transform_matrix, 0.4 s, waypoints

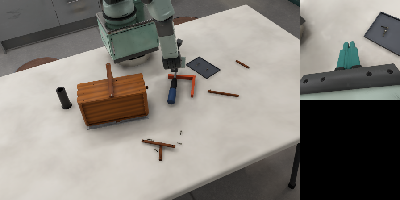R 227 157 46, -63 41 -66, 55 84 0, 2. Camera 1240 -337 920, -67 22 -70, 39 92 -8
matrix: -0.549 0.545 -0.634 0.227 0.360 0.838 0.409 0.157 0.754 -0.004 -0.657 0.046; gripper: 0.002

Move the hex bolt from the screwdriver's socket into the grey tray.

matrix: -0.548 0.545 -0.634 0.220 0.359 0.838 0.410 0.162 0.755 -0.003 -0.656 0.046; gripper: 0.000
